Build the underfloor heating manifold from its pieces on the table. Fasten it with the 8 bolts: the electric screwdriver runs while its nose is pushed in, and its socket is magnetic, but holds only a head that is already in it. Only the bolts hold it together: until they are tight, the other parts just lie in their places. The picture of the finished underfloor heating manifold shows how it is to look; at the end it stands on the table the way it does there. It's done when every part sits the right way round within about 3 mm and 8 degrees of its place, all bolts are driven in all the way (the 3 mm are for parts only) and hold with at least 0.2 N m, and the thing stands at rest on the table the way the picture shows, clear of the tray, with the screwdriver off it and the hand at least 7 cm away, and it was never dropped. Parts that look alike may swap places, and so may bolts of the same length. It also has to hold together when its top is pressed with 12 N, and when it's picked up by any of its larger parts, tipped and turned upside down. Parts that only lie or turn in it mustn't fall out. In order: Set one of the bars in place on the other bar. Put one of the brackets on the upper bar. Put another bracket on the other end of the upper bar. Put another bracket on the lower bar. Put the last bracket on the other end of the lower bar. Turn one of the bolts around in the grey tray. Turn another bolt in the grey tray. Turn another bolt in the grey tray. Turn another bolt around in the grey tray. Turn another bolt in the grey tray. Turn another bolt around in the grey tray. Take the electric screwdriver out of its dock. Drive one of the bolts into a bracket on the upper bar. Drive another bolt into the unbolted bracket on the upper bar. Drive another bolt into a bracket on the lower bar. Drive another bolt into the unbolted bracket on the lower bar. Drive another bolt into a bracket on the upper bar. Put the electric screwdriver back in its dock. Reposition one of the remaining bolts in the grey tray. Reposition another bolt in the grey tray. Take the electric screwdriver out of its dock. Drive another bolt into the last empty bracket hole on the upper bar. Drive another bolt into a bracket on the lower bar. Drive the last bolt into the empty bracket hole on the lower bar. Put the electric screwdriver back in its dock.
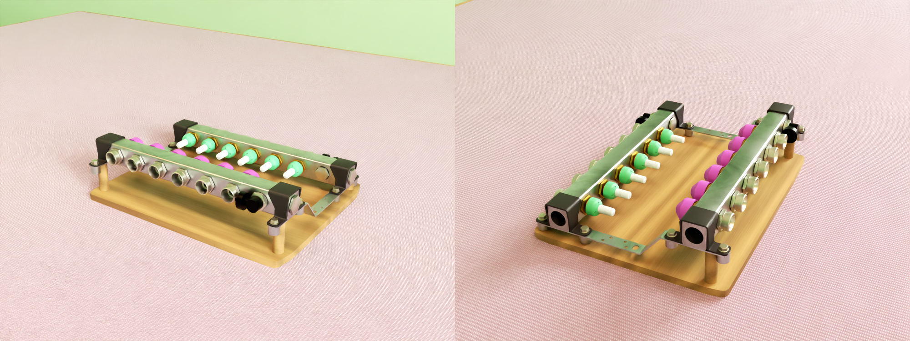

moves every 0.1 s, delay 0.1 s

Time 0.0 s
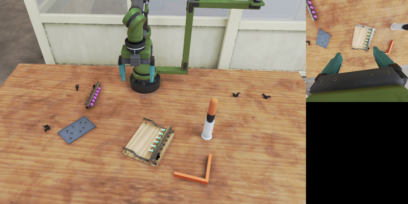C542 R488641437500600500600500495094e490590514

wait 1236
R500496500
R499492502500500500468
R491493510499500499500
R482498519499501498500
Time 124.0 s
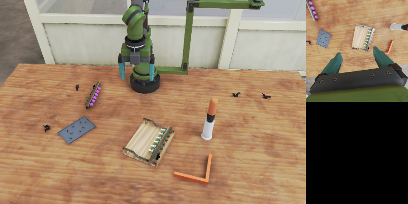C542 R485639440501600499600499494077e490590516

R476506527498501498500
R472514532498501498500
R469520532497501498500
R468523529497501498500
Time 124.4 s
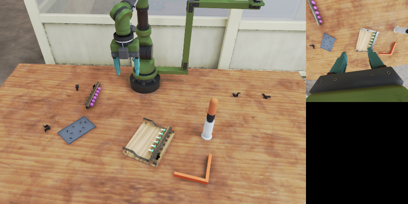C542 R475644451504600495600496493062e490588529

R469525529497501498500
R470528531497501499500
R470529531497502500500
R471530530497502500500
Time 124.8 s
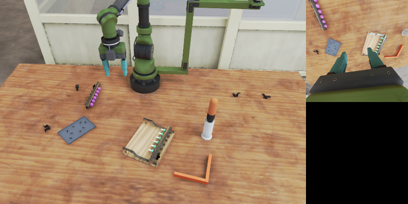C542 R461656464506599490599493491062e492589539

R472531528497501500500
R473532527497501500500
R473532527497501501500
R473532528496501502500
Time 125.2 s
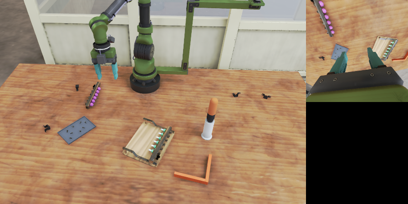C542 R449670476506599485599493490062e492589542

R473533528496501502500
R472534529497501502500
R473535528497502502500
R475537526497502502500
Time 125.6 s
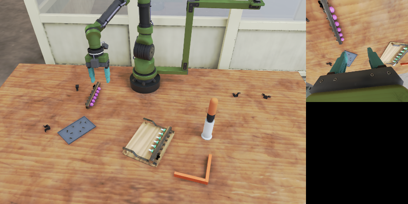C542 R436686489503598479599495488062e490589539

R476538524497501503500
R476538523498501503500
R477537522498501503500
R480536521498501503500
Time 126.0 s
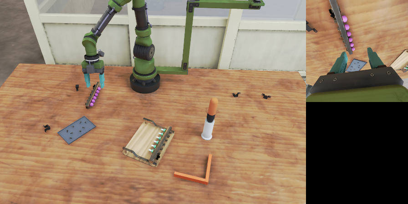C542 R426703499499597475599498487062e481589523

R485531516499501503500
R491525510
R495518505499500501500
R498513503
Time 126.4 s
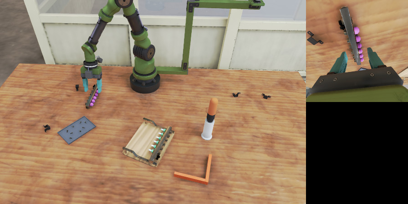C542 R423712503497597474599500486062e470593513

R499507501
hold
hold
hold
hold
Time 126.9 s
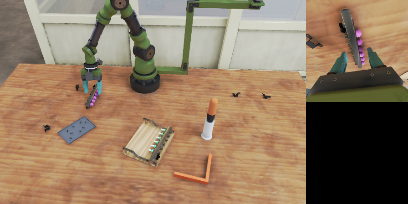C542 R423714504496597474599500486062e468594512

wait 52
R501501500
R501503500
R500506500
R500509501
R500509502
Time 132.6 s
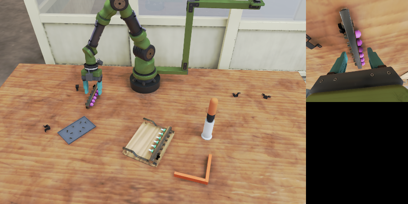C542 R423716504496597474599500486062e466595511

R500508501
R499505500
R500503499
R500502499
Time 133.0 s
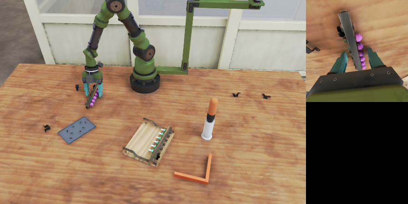C542 R423719504496597474599500486062e463596510

hold
hold
R500500500501500500466
hold
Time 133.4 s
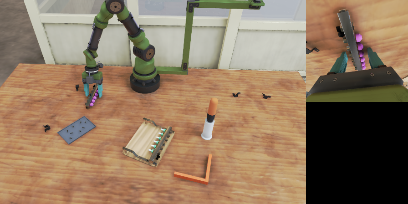C542 R423719504496597475599500486062e463596509

hold
hold
hold
hold
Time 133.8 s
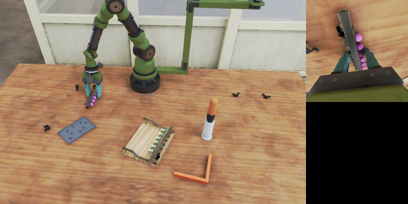C542 R423719504496597475599500486040e463596509

hold
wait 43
R500498500
R500493500
R501487498499501498500
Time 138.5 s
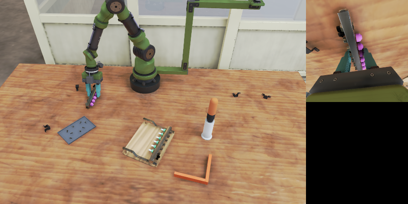C542 R423718504496597475599500486040e464596510

R505478491496506493500
R510473485493512487500
R516473477492518480500
R520474471493522474500
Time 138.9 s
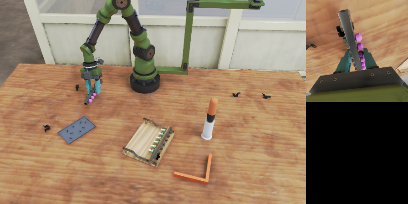C542 R427708497509594466594481471040e470593513

R523476468495523470500
R524477468498523468500
R524479468502521466500
R522481468506519465500
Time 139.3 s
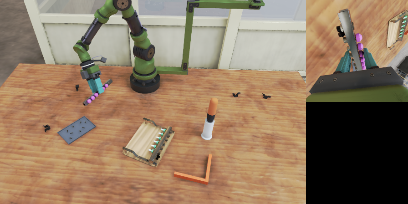C542 R437698484537582457561443445040e469594509

R521484468509517464500
R520486469513516465500
R520487471516514465500
R520488472519511466500
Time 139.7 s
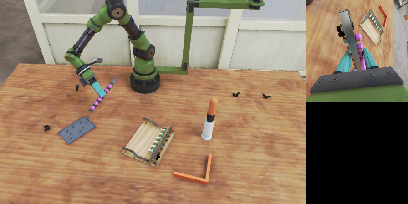C542 R446692471565563458513437424040e463601498

R520489472522509467500
R521491472525507468500
R520493474526504470500
R517496477525502474500e492523476
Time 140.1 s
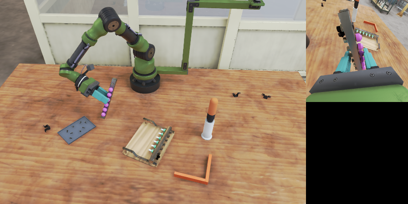C542 R455688459587540470481470406040e458610488

R513502482521501480500
R509507487516500486500
R505508493509500492500
R502507498
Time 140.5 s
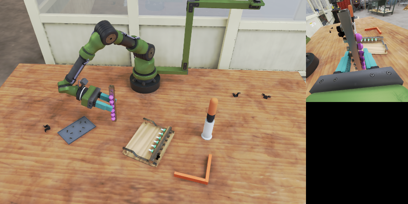C542 R459691454594526478478499403040e455618481

R500504499501500499500
hold
R500500500500500500500
hold
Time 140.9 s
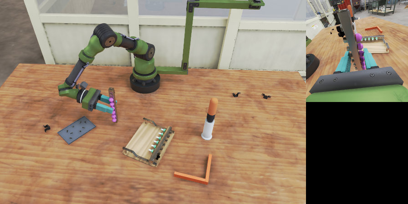C542 R459692453594526478477500403040e455619480

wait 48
R500500500
R500501500
R500503500
R500504500500500499500
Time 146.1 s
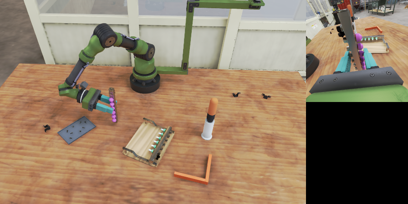C542 R459692453594526478477500403040e455619480

R500505500
R500505501
R500505501
R500504500
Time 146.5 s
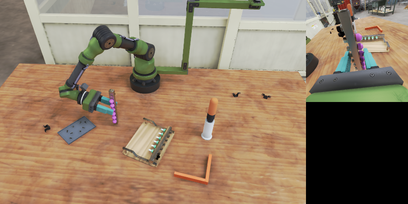C542 R459695453594525478477500403040e454621479

R501503499
R501502499
R500502500
R500501500500500500536
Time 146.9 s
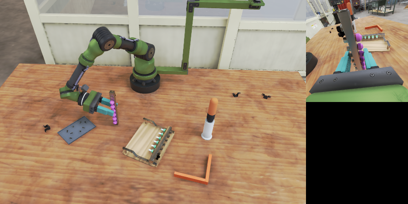C542 R459696453594525478477500403040e453622478

R500501500
R500500500
hold
hold
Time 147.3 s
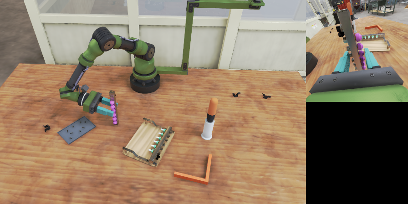C542 R459696453594525478477500403067e453622478

hold
hold
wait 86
R500499500
R500493500
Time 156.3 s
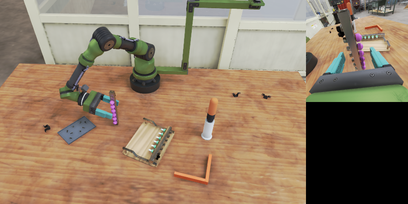C542 R459696453594525478477500403076e454622478

R500485500
R500475500
R500466500
R501457499
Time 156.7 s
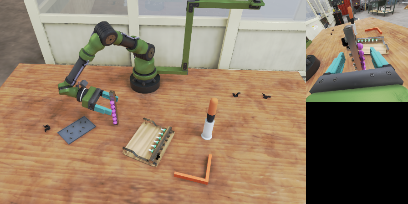C542 R459686453594526478477500403076e456615483

R501452499501500501500
R501454499502499506500
R502463500505498514500
R502480500509498527500
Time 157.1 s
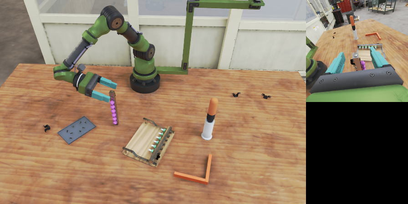C542 R460667453591536480478502402076e465603493

R501495501512497537500
R500502501512497541500e551480521
R499504501512498542500
R498504501511498543500
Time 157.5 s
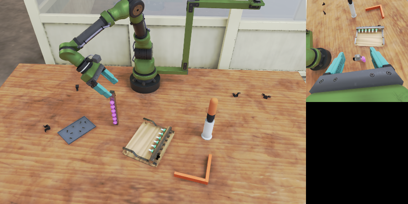C542 R460666453556583494479507402076e486594502

R496502500511498543500
R495500500510499543500
R495500501509499543500
R496499500508498544500
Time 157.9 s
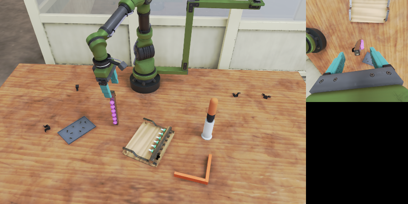C542 R458667454496600509477508403076e492589517

R497498499507498544500
R497496499506498544500
R498499499506499542500
R499513499504499533500
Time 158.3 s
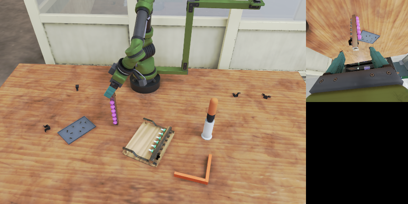C542 R457666454438576517477502403076e500590514

R499529499503499522500
R499541499502499511500
R500545500500500504500
R500539502
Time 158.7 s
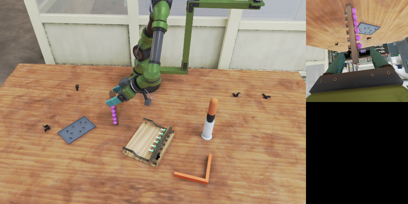C542 R457684453422560518477500403076e513597501

R501530502
R501520501
R500513500500500499500
R500507500
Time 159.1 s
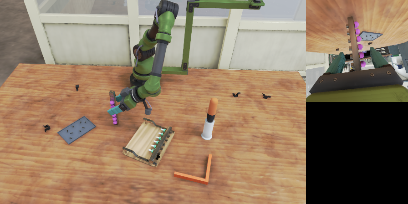C542 R457692454423561518477500403076e517601496

hold
hold
hold
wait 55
R500502500
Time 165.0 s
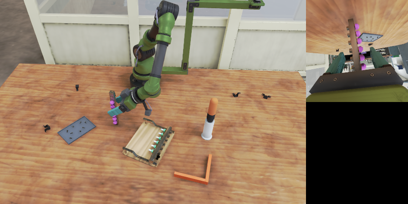C542 R457692454423561518477500403076e517602496

R500504499
R499507499
R499508500
R499507501
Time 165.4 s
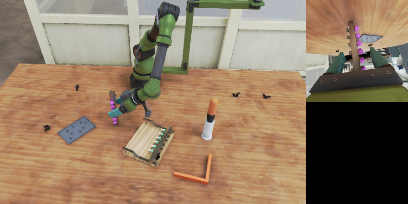C542 R457695453423561518477500403076e518603494

R500505500
R500504500
R500503500
hold
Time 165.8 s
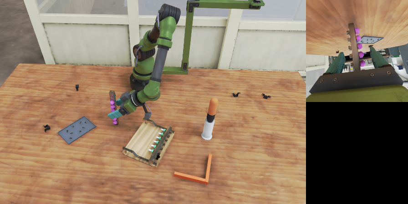C542 R457697454423561518477500403076e518604493

R501501500
R501500500500500500460
R500500500500500500460
R500500500500500500460
